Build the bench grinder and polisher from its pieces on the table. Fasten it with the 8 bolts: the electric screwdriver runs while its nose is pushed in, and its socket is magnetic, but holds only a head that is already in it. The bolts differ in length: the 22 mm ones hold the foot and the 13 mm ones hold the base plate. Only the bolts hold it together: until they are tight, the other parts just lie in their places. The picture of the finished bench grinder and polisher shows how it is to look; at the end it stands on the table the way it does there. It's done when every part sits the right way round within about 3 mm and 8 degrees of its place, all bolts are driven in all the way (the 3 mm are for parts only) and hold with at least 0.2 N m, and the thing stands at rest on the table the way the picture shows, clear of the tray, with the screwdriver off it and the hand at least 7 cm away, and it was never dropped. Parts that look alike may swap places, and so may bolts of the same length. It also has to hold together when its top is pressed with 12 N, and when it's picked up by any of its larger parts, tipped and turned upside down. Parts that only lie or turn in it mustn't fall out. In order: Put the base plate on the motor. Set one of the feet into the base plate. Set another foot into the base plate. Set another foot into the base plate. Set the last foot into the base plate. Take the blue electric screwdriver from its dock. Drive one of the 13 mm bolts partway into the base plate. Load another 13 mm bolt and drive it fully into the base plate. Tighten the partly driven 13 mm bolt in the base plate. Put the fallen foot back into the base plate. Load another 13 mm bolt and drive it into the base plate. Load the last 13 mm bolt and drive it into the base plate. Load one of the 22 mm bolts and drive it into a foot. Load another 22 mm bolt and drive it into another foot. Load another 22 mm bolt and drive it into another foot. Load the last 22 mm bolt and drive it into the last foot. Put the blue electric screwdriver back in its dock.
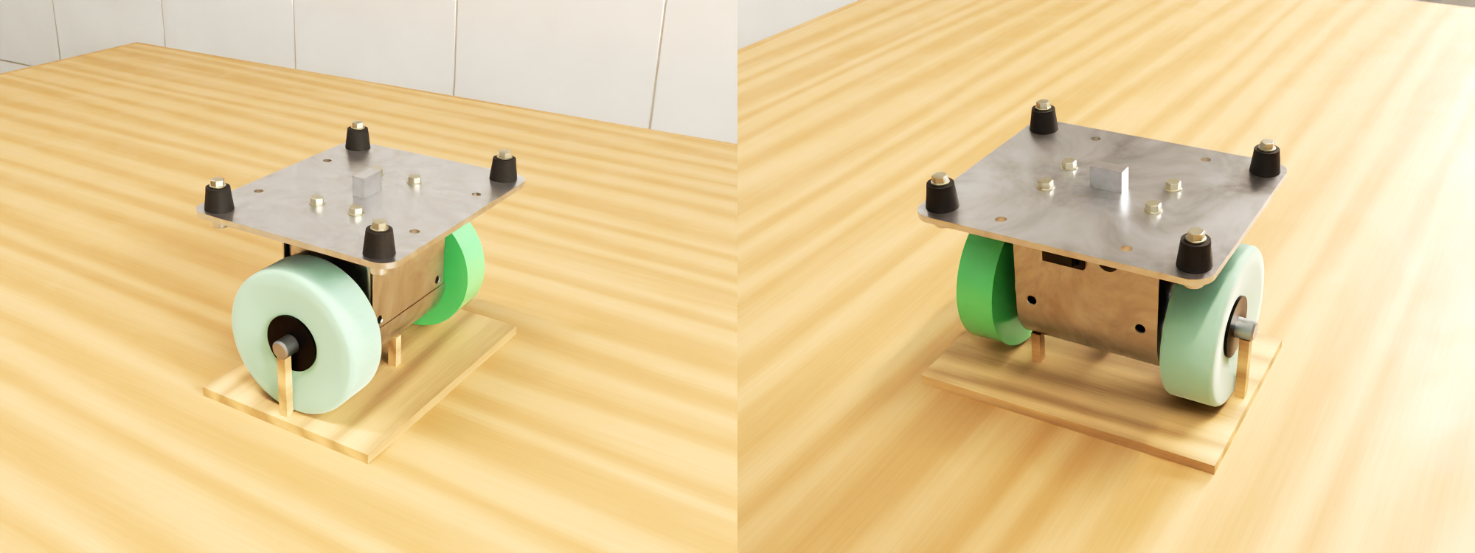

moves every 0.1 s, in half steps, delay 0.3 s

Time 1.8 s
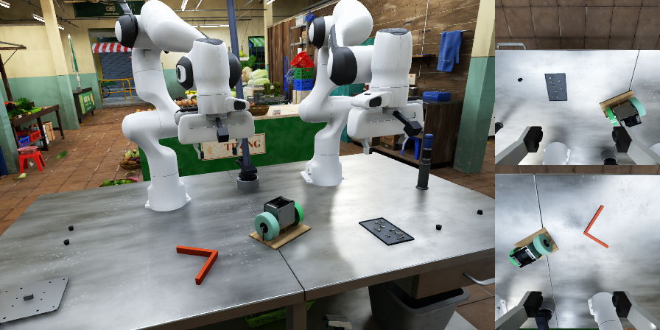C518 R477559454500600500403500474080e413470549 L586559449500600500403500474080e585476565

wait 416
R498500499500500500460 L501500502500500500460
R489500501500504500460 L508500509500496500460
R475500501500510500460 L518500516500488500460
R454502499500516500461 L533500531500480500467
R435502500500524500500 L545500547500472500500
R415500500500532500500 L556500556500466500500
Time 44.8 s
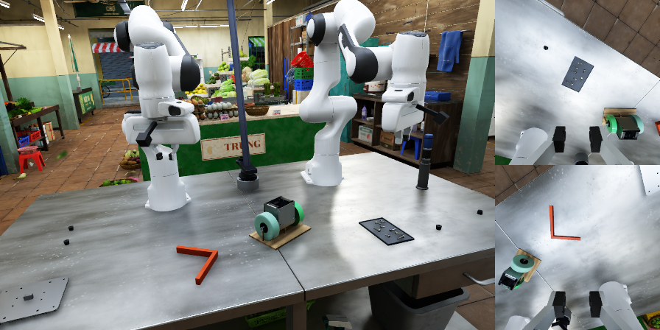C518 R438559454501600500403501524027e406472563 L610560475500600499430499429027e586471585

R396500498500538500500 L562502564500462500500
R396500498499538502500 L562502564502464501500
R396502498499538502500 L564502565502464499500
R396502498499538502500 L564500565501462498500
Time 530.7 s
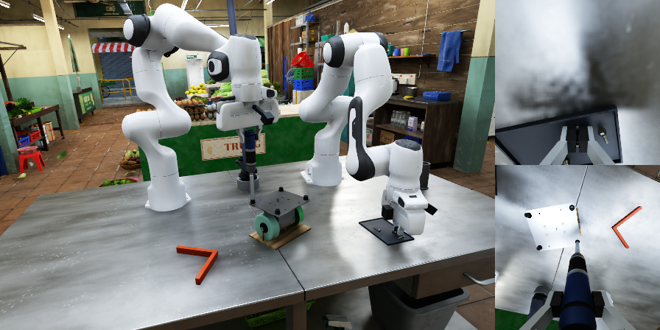C518 R498555480501600499417500444031e414471560 L613634472501600500502500400003e592493538

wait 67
R499512502 L500498500
R499506502 L501490498
R499496502 L499478498
R498478499 L496458501499500502500
R502464501502500499500 L493438504498498506500
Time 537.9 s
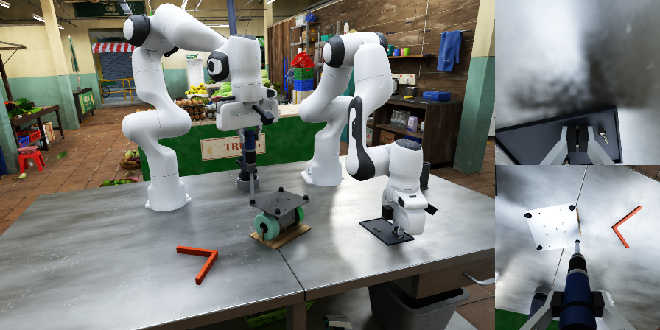C518 R498555480501600499416500445031e414471560 L613634472501600500502500400003e592493538

R520448497502500492500 L481424507495496515500
R540444493505500485500 L469422514495492525500
R563462492507500475500 L462432516495490532500
R581482488508500467500 L457446519496490536500
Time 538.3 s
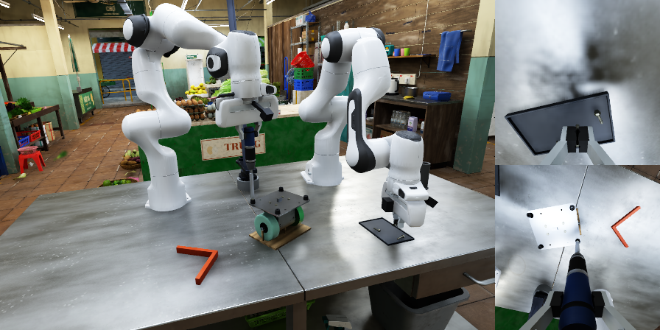C518 R498552480501600500416501445031e414471561 L612626472499600499503499400003e591488544

R587494488509500463500 L454456520495490538500
R589496487509500463500 L455458518495490538500
R588498484509502463500 L455458518495490538500
R588498484509502463500 L454458520497490539500
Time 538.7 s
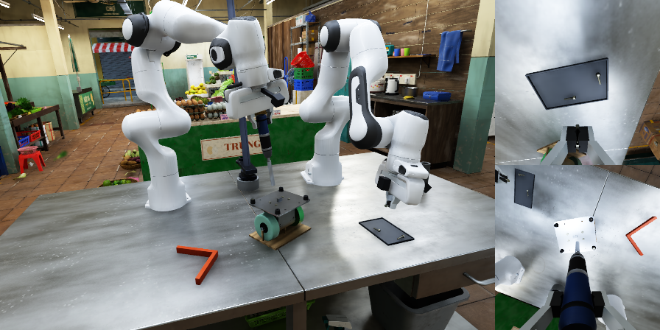C518 R511544478518598504418517445031e415471556 L605612476479598494510496401003e592480557

R587496486509502461500 L454456520497490539500
R587498488509500463500 L456458520497490539500
R579506492507500471500 L456456514498492535500
R566516497504502478500 L457456510500496527500
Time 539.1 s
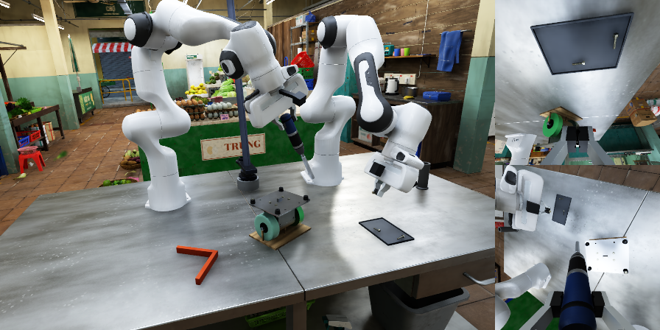C518 R530544475543590511426542448031e420471546 L595603480454588488519496402003e591476566

R543516502502502486500 L468464503499498516500
R522514502 L482476499
R508506500 L490488499
R502502501
